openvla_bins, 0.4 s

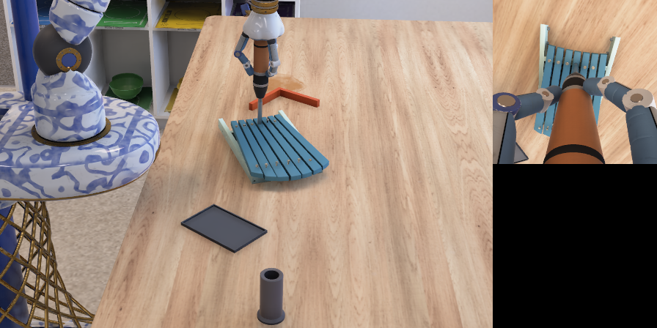R 35 -214 1879, -3 84 53, 100 5 -3, 30, tips 0 -24 145, 26 4 146, -9 17 141. Base. Camera 903, 0 -88 -48

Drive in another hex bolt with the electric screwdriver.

128 130 129 128 128 128 26 128 128 128 128 128 128 128 128 128 128 128 128
